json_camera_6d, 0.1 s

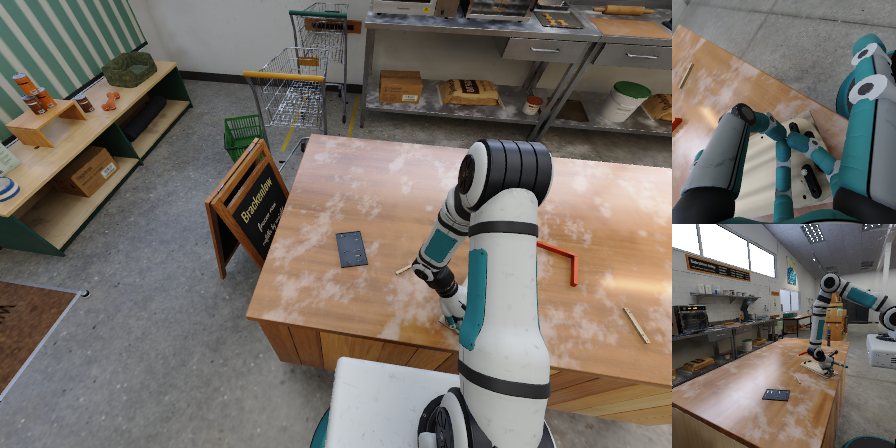R 406 294 847, 63 74 24, -53 19 83, 5, tips 0 -9 131, 103 -34 137, 7 9 132, -7 8 132, -103 -33 137. Base. Camera 900, 0 -62 -78
{"arm": {"position": [0.406, 0.294, 0.847], "rotation": [-0.567, 0.647, -0.510, -0.531, 0.186, 0.827], "gripper": 0.005, "thumb": [0.000, -0.009, 0.131], "index": [0.103, -0.034, 0.137], "middle": [0.007, 0.009, 0.132], "ring": [-0.007, 0.008, 0.132], "little": [-0.103, -0.033, 0.137]}, "base": [0.000, 0.000, 0.000]}

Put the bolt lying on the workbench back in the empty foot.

{"arm": {"position": [0.405, 0.303, 0.855], "rotation": [-0.568, 0.646, -0.510, -0.531, 0.186, 0.827], "gripper": 0.003, "thumb": [0.000, -0.010, 0.131], "index": [0.103, -0.033, 0.137], "middle": [0.005, 0.009, 0.131], "ring": [-0.006, 0.008, 0.131], "little": [-0.103, -0.033, 0.137]}, "base": [0.000, 0.000, 0.000]}
